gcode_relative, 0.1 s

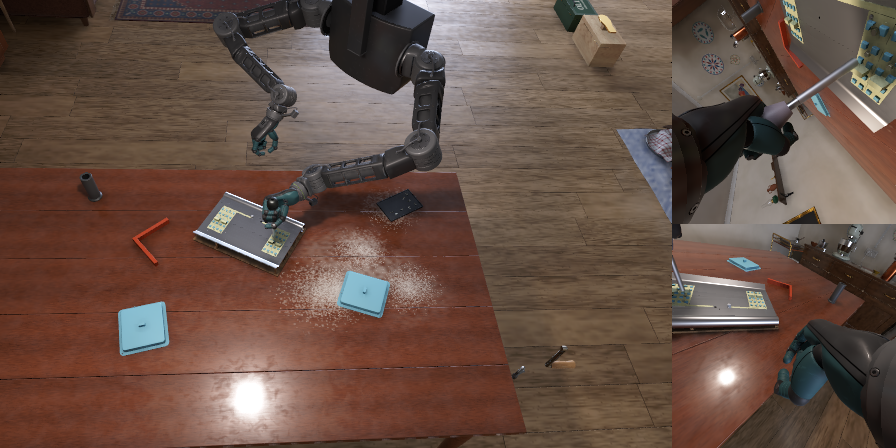R 454 -98 93, 10 26 -96, 94 -34 0, 3, tips 17 34 106, 18 61 108, 6 43 74, -10 40 66. L 727 189 182, 85 51 -10, -51 86 6, 0, tips 36 -63 103, 20 -35 71, 5 -34 71, -9 -31 65. Base. Camera 1346 840 1419, -50 -33 -80, -64 76 8

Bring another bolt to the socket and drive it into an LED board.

T1 G91 G1 X0.0 Y0.0 Z0.0 A0.0 B0.0 C0.0 S3.0
T2 G91 G1 X-4.7 Y10.8 Z6.2 A-4.6 B1.0 C1.8 S0.0
